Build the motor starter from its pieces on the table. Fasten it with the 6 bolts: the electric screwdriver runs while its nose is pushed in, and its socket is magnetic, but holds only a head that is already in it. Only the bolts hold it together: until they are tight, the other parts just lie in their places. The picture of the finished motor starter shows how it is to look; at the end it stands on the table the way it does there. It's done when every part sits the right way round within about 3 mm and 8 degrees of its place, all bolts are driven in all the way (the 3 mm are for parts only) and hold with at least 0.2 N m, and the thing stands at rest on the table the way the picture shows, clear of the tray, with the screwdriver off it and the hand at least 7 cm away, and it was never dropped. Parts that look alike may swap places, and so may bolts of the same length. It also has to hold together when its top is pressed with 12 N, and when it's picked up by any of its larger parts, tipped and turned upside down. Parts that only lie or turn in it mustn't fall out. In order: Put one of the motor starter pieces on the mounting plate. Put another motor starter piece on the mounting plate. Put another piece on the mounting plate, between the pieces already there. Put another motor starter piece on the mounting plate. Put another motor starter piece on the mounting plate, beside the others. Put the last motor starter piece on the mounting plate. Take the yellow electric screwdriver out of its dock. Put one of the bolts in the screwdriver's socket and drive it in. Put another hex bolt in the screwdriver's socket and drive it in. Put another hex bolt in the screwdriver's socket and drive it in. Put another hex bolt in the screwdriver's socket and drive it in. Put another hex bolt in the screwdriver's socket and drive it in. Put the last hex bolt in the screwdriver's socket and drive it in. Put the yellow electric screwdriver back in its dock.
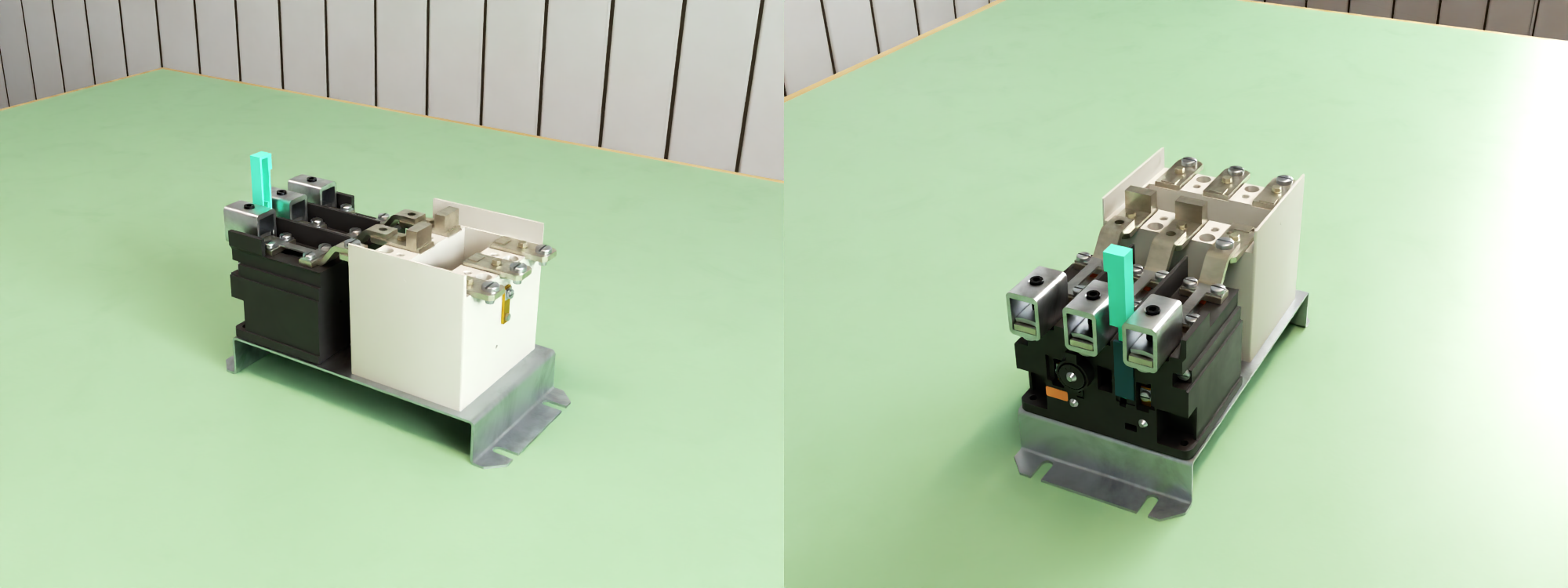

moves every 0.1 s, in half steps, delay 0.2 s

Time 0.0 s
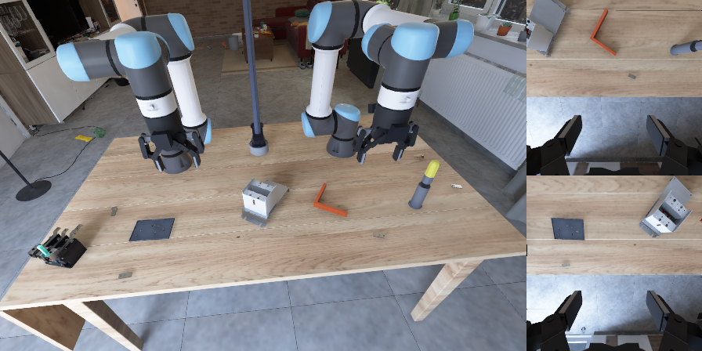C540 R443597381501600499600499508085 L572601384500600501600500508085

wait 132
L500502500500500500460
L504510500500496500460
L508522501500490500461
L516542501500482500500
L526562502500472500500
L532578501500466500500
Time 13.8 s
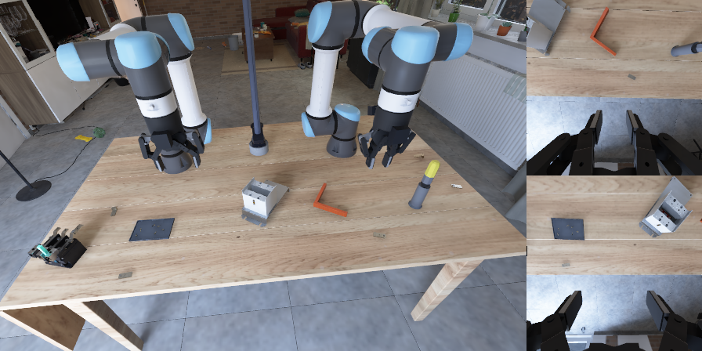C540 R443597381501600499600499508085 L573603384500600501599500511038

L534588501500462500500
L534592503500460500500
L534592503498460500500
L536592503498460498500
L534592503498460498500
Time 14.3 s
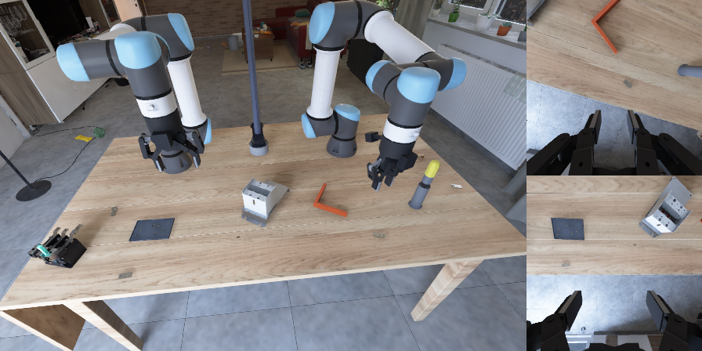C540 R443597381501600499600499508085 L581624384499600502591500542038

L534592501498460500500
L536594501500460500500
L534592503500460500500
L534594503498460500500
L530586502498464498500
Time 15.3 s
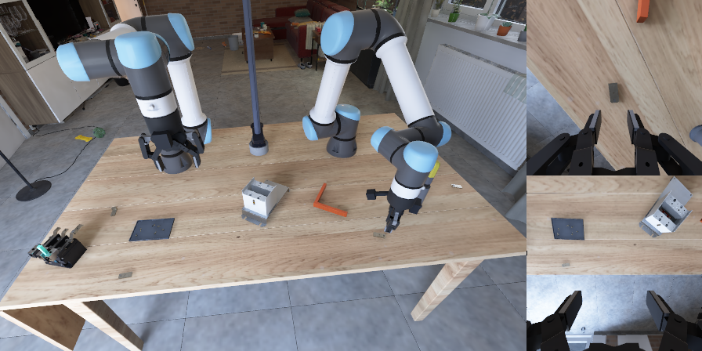C540 R443597380501600499600499508085 L598671385499600502543499590038

hold
hold
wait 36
L500500500502500502500
L500502500503498510500
L498506500506498521500
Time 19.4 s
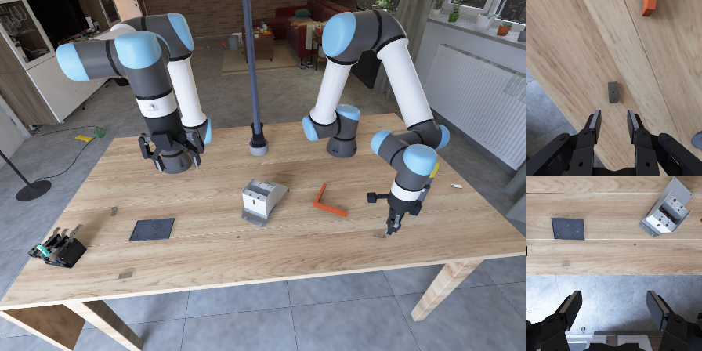C540 R443597380501600499600499508085 L599673385500600501540499592038

L498510500513498535500
L500512500520496550500
L500514500523496560500
L498512500525496564500
L500512500525496562500
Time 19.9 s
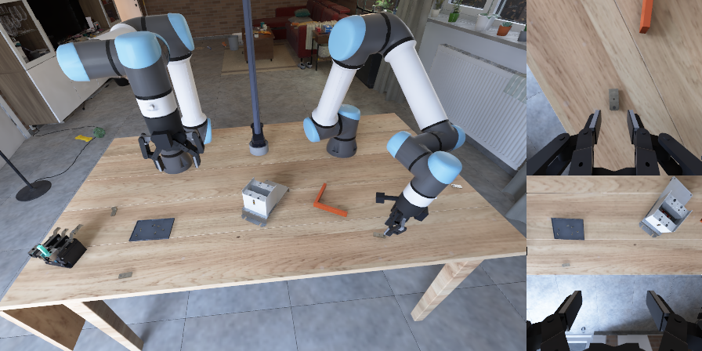C540 R443597381501600499600499508085 L599674385475596510538500592038

L500510500524496556500
L500508500517496543500
L500504500512498529500
hold
L500502500
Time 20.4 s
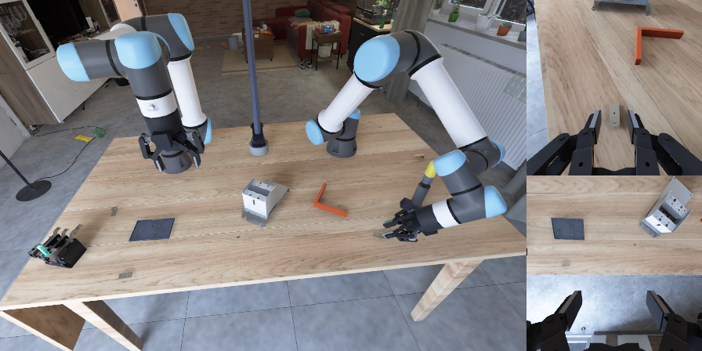C540 R443597381501600499600499508085 L599677385432569525535500594038

L500500500500500502500
hold
hold
hold
hold
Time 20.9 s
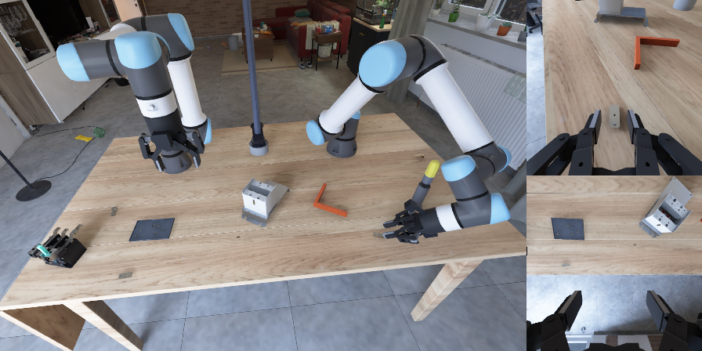C540 R443597380501600499600499508085 L599677385428564527535500594038

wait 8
L500502500500500500489
L496504502
L492508503
L486514505
L481520507
L479520508500498500500
L481516507
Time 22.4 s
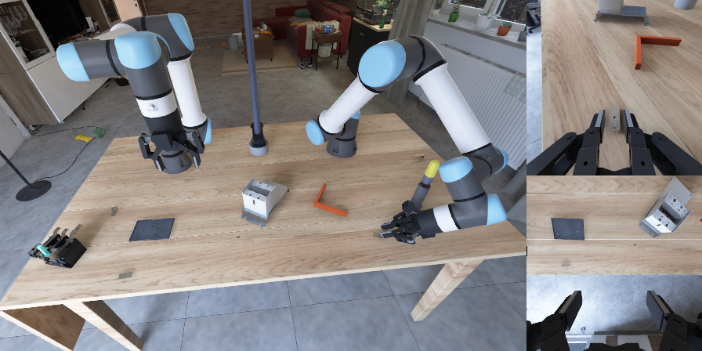C540 R443597381501600499600499508085 L597679386428564527535499594026

L488510505
L494506504
L496504502
L496504500
hold
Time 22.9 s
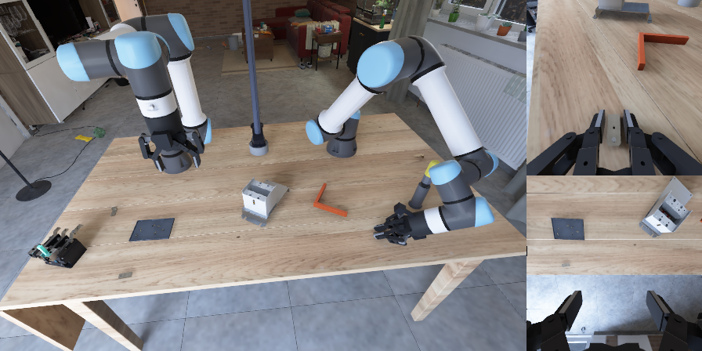C540 R443597380501600499600499508085 L593683387428564526534499594027

hold
L500500500500500500474
hold
hold
hold
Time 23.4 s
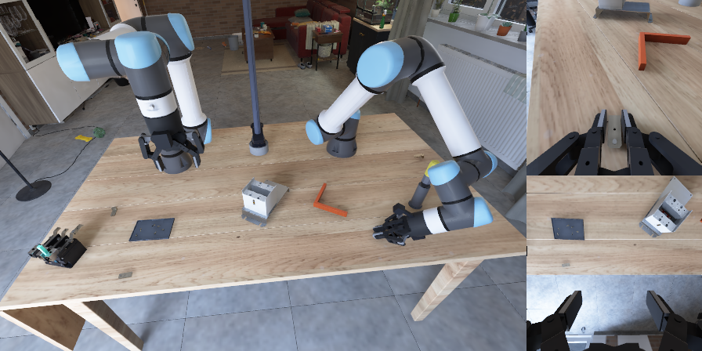C540 R443597381501600499600499508085 L593683387428564526534499594017

hold
L500496500
L500490500
L500482500
L500476500
L498472500
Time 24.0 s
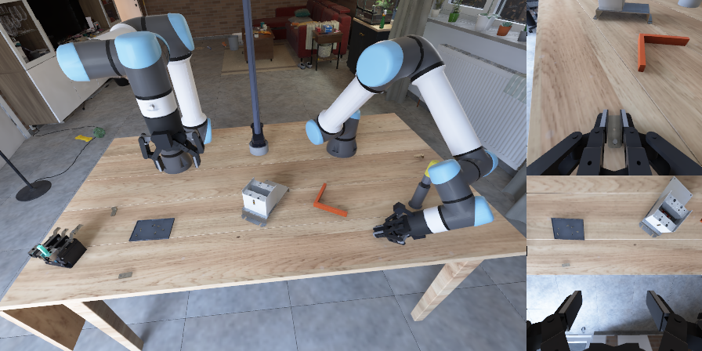C540 R443597380501600499600499508085 L593682387428564526534500594016

L498472500
L500476500
L500484500
hold
hold
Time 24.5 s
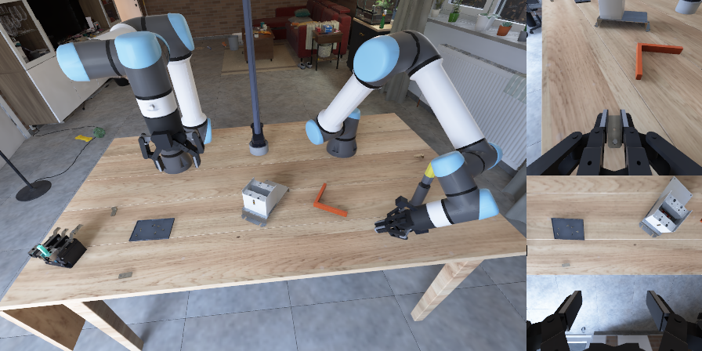C540 R443597380501600499600499508085 L592675387428564526534500594016

hold
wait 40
R502500500500498500460
R508504503500492496460 L492496501494506502500
R516512505501484490460 L480490502484512505500
R528518506499470482484 L462482503471520508500
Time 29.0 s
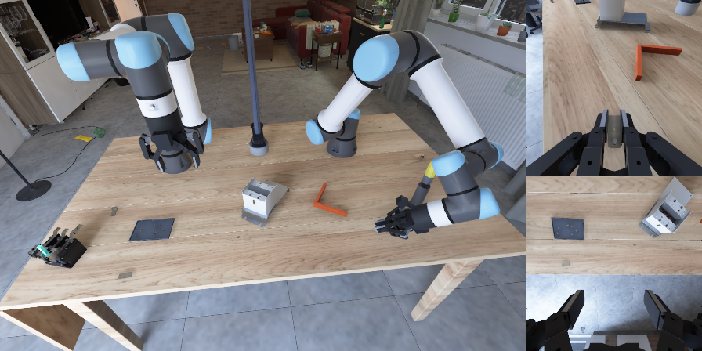C540 R444597381501600499600499509066 L592674387428564526534500594016

R539524509498456474500 L446478504461526511500
R547532514495448467500 L434474503453532514500
R553536516491444465500 L429474504447536516500
R555536516487442463500 L423472506445538516500
R555534514483442463500 L423474504445536514500
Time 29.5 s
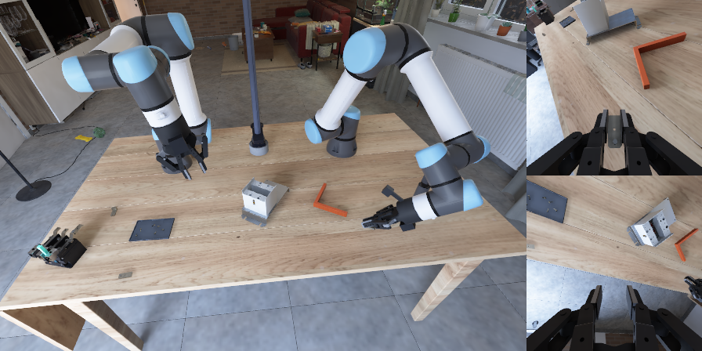C540 R453603383522598501587480544035 L579669388427564522553534577016

R555536514479444462500 L423476504445536512500
R555536514477446460500 L425476504445538512500
R555534516473448460500 L423476504445538512500
R553534514469450461500 L425478506445536512500
R553534514465454461500 L425476506443536509500
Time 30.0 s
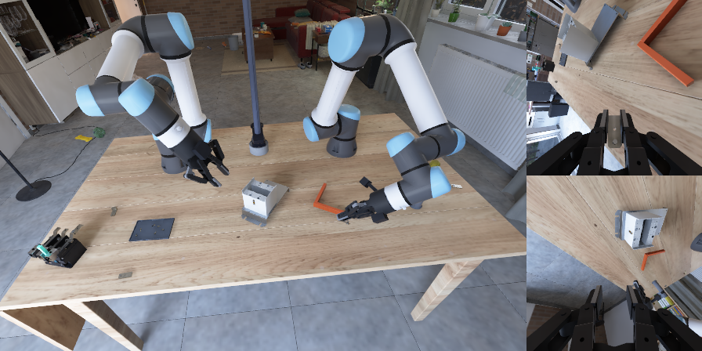C540 R468613387552585503543471585035 L558662390426565515566570526016

R555536514465456461500 L423474506443538507500
R553536514467462465500 L423474504443538507500
R551538512472472470500 L426474502443536507500
R551538510482482478500 L426474502443536507500
R545534510489490489500 L425472504443536505500
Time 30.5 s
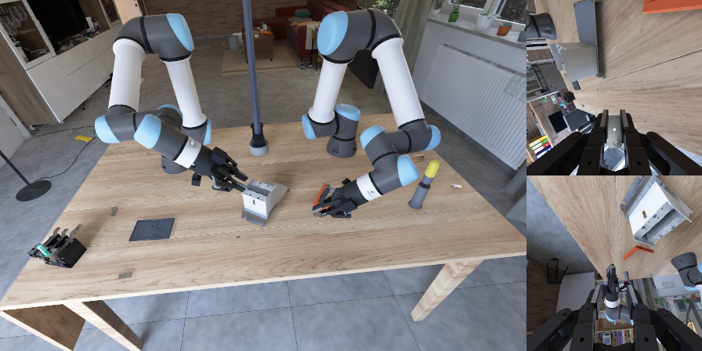C540 R483622391574567505499493600035 L537656391424565507558573464016

R534526505 L423472504442538503500
R522516502 L425474504444536503500
R510508501 L423476504444536503500
L425474504442536501500
R500500500 L431476505446532502500
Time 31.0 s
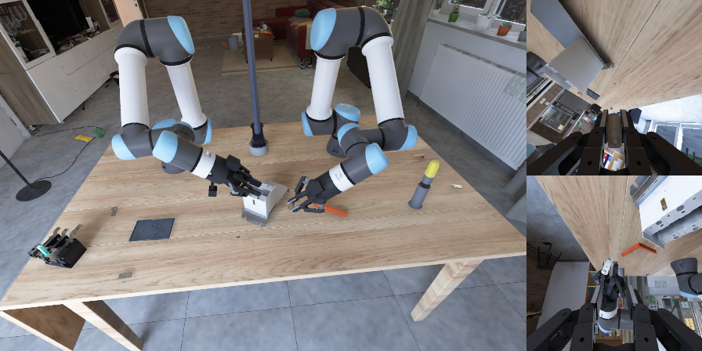C540 R492629393578562506492501600035 L517649392423564500534541415016

L440480503454528500500
L456486502466520501500
L472490502478514500500
L488496501490506501500
hold
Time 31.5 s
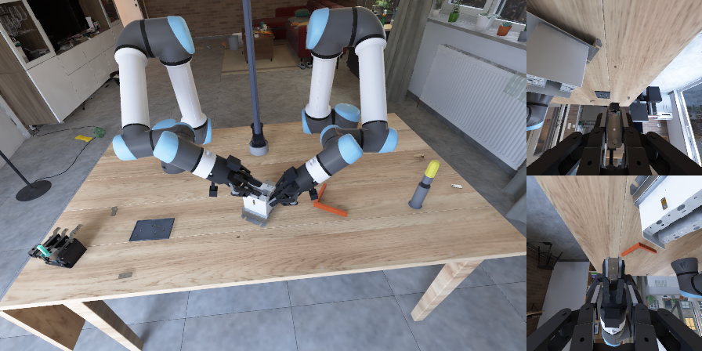C540 R492629393579562506492501600035 L501643393422562494509502400016

hold
hold
hold
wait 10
R500500500500500498492
R504504500
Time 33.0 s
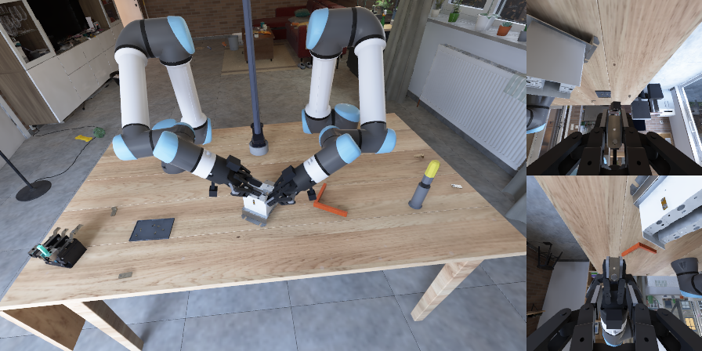C540 R492629393579562506492501600035 L500643393422562494507499400016

R508508501500500500500
R514512501
R518516501
R520516502
R518516501
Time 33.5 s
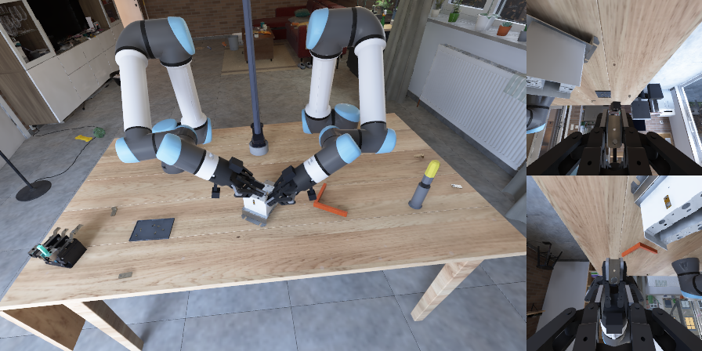C540 R494631393579561506492501600027 L500643393422562494507499400016

R512512501
R508506501
R504502500
R502502500
hold
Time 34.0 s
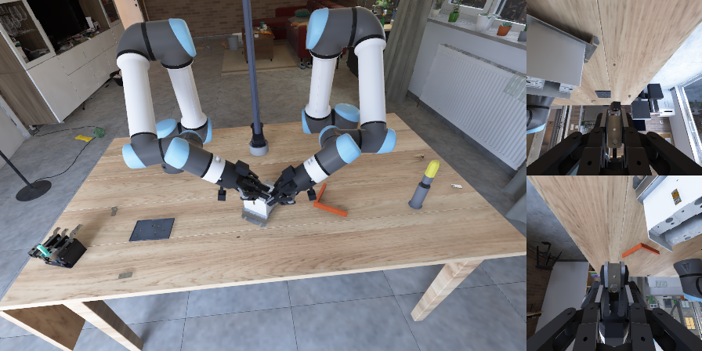C540 R498634393579561506492501600027 L500643393422562494507499400016

hold
R500500500500500500473
hold
hold
hold
hold
